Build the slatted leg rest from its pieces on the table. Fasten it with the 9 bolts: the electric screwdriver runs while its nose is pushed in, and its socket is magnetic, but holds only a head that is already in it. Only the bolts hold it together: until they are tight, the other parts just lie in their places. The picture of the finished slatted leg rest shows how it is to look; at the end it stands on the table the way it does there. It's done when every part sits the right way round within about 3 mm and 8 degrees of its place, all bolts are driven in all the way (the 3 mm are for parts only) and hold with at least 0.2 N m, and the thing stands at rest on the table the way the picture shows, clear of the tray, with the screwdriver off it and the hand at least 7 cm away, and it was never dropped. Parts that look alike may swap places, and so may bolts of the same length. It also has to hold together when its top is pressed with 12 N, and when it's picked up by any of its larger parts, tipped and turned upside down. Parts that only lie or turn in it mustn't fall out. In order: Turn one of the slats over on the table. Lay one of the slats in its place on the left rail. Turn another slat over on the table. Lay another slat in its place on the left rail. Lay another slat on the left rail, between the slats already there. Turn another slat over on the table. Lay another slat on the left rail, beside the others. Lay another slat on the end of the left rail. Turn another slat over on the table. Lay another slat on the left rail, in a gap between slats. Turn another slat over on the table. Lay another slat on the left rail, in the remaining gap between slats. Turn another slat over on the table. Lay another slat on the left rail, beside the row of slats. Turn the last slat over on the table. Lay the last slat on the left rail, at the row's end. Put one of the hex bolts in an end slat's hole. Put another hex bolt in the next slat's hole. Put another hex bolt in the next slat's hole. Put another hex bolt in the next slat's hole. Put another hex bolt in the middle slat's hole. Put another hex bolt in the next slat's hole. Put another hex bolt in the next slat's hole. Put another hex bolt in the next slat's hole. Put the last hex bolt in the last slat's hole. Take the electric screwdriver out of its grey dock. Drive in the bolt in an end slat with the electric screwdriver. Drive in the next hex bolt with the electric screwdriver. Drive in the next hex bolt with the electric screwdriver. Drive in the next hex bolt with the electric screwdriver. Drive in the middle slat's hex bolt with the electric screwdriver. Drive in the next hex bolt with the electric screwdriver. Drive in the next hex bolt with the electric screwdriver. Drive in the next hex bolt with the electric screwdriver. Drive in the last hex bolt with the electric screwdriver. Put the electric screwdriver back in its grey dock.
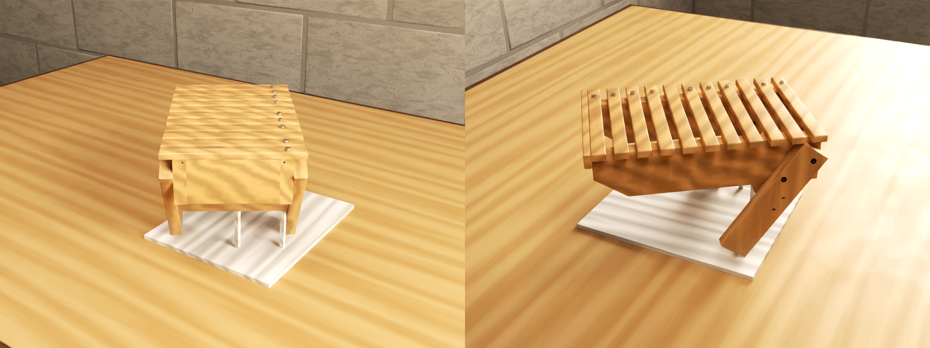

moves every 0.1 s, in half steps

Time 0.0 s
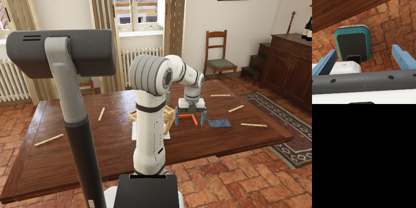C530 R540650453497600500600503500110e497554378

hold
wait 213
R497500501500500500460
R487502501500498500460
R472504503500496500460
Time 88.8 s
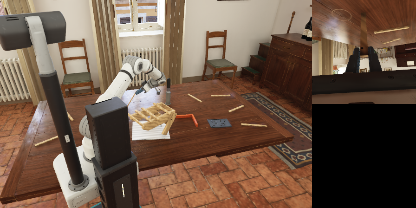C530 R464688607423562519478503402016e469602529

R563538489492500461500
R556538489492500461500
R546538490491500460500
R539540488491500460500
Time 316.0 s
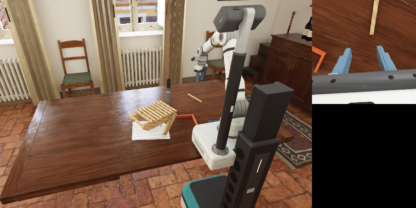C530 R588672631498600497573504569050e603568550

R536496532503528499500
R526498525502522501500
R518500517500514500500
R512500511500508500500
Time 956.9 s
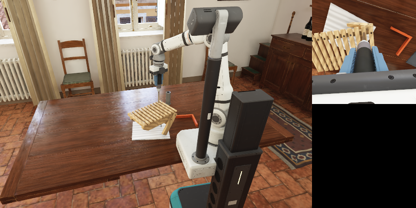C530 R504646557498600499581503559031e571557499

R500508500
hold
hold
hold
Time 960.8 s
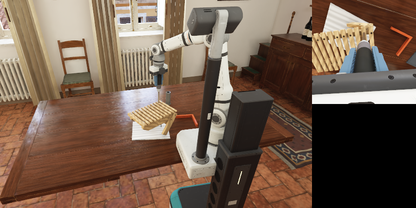C530 R504647557498600499581503559031e570557499

R500476500
R501446498
R501448498
R502468501
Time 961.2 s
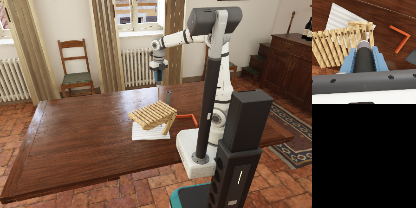C530 R504639557497600498581503559031e572556497

R502494504
R506506506
R510514507
R510518507
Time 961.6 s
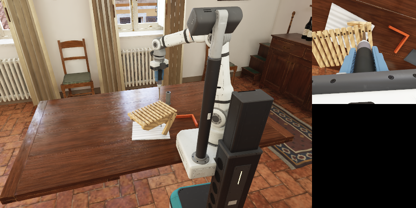C530 R505640558498600498581503559031e572556498

R508516506
R507510504
hold
hold
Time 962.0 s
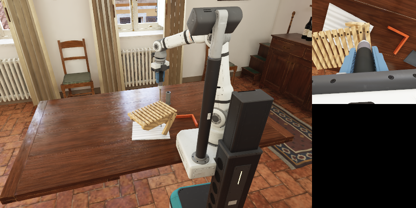C530 R507642559498600498581503559031e572556498

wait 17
R504498501
R509496504
R512496508
R512496508
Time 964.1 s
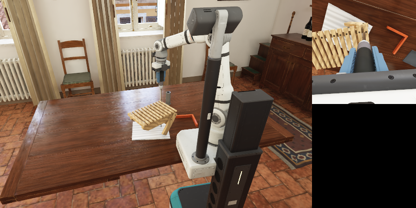C530 R508642560497600498581503559031e573556498

R510498507
R508498503
hold
hold
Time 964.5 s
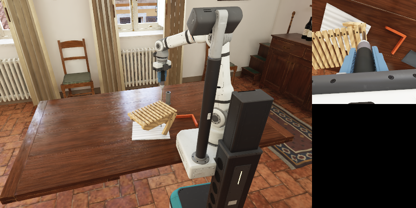C530 R510642561498600498581503559031e573556498

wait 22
R500500500
hold
R500500500
R500500500
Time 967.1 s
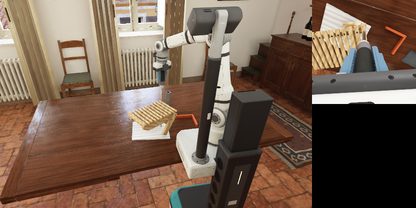C530 R510642561498600498581503559031e573556498

hold
R500500500
R500500500
R499500502
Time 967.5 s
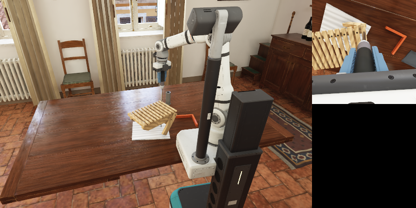C530 R510643561498600498581503559031e573556498

R499500502
R500500500
hold
R500500500
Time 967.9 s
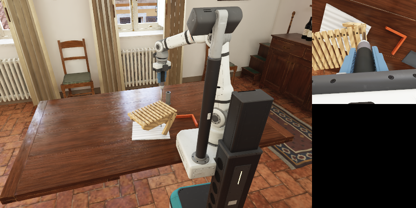C530 R509643561498600498581503559031e573556498

hold
R500500500
hold
R500500500
hold
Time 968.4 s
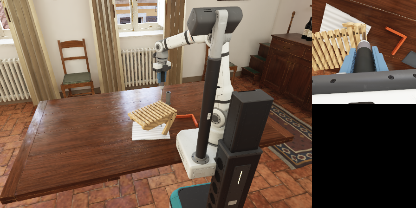C530 R509644561498600498581503559031e573556499

R500500500
hold
R500500500
hold
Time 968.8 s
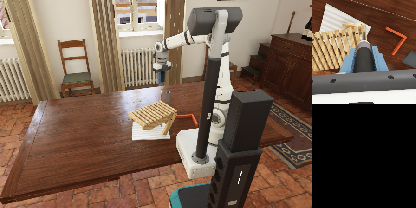C530 R509644562498600498581503559031e572556499

R500500500
hold
R500500500
hold
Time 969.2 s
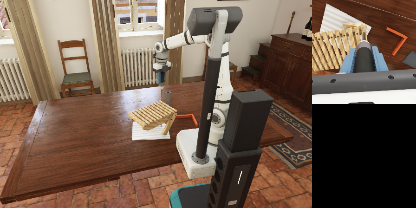C530 R509644561497600498581503559031e572556499

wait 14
R500502500
R500504500
R500506500
hold
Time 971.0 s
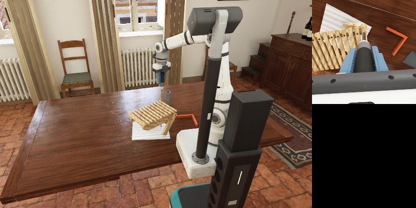C530 R509645561497600498581503559031e572556499

R502506501
hold
hold
R500506500
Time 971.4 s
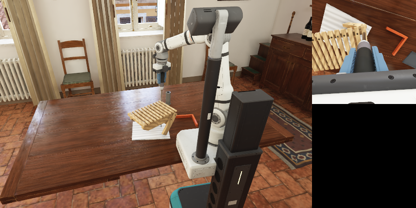C530 R509645561497600498581504559031e572556499

hold
hold
hold
R502508501
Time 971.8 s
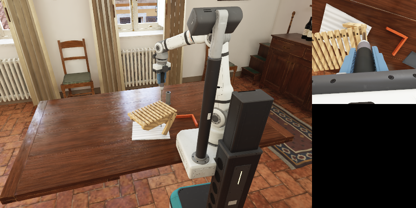C530 R509645561497600498581503559031e572556499

hold
hold
hold
hold
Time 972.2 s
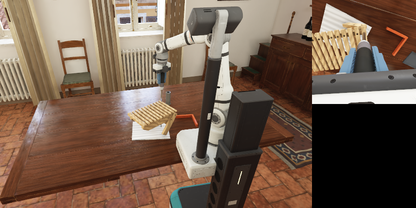C530 R509645561497600498581504559031e572556499

R499506502
hold
hold
R500508500
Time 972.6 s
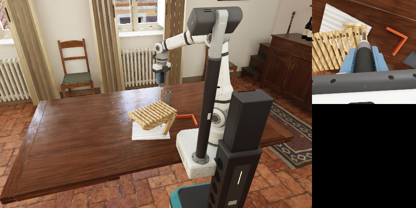C530 R509645562497600498581504559031e572557499

hold
hold
hold
hold
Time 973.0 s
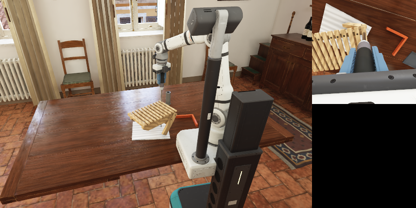C530 R509646561497600498581503559031e572557499

hold
hold
hold
hold
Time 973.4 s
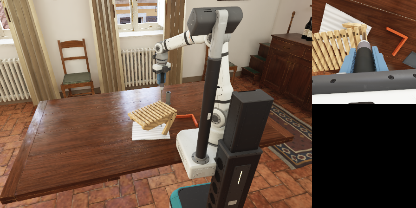C530 R509646561497600498581503559031e572557499

R502508501
hold
hold
hold
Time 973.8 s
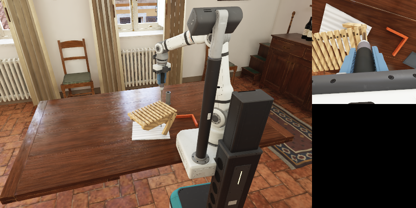C530 R509646561497600498581504559031e572556499

hold
hold
hold
hold
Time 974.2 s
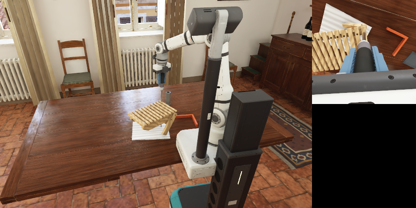C530 R509646561497600498581504559031e572557499

hold
R500508500
hold
hold
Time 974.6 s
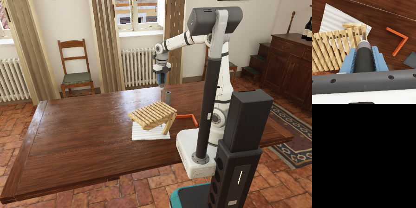C530 R509646561497600498581504559031e572557499

hold
hold
hold
hold
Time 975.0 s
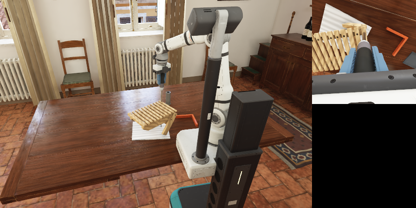C530 R509646561497600498581503559031e572557499

hold
hold
hold
R501508503
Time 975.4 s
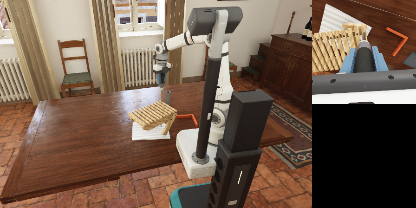C530 R509646561497600498581503559031e572557499

hold
R500506500
hold
hold
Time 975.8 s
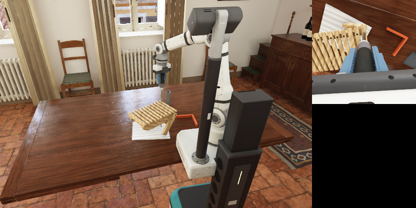C530 R509647561497600498581503559031e572557499

hold
hold
hold
hold
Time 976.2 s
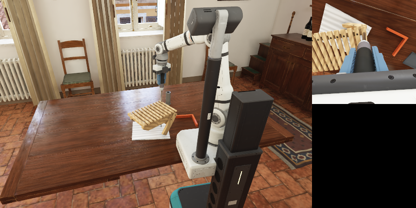C530 R509647561497600498581503559031e572557499

hold
hold
hold
hold
hold
R502508501
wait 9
R500508500
hold
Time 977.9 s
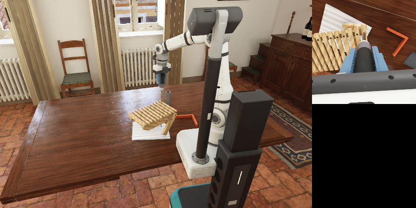C530 R509647561497600498581504559031e572557499

hold
hold
hold
hold
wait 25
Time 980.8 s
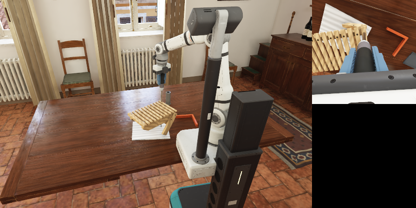C530 R509647561497600498581503559031e572557499

hold
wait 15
R501504503
R501476503
R502446504
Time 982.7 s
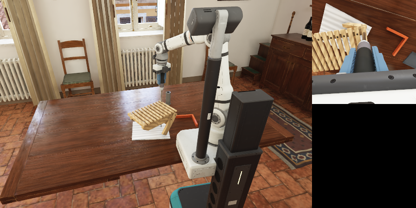C530 R509645562497600497581504559031e572557499

R502446501
R501466498
R498480499
R500476500
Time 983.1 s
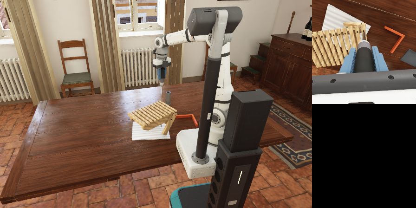C530 R509637562498600498581503559031e574556498

R501472498
R501476498
R500486500
hold
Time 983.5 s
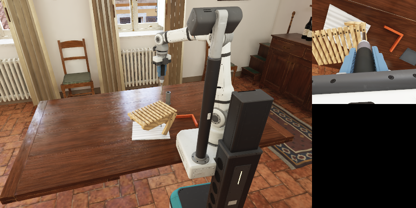C530 R509633562498600498581503559031e574556497

hold
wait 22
R501494503
R501488506
R504488519
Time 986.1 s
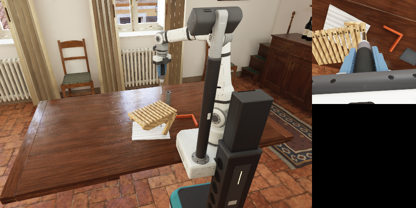C530 R509632562498600498581503559031e574556497

R511504548
R520520574500498500500
R526532590
R525530594501498498500
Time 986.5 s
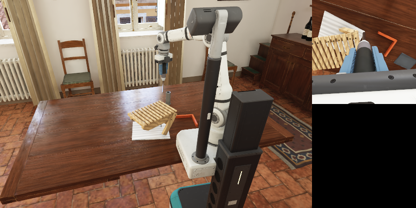C530 R513635576497600497580504560031e571558505

R525530599501498498500
R525532599
R524532596502498501500
R525532592502496501500
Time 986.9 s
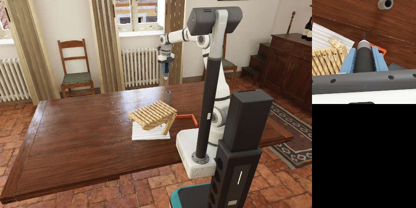C530 R518642597498600497579503561031e566563519

R524532593
R523530595
R519528590501498498500
R516526576
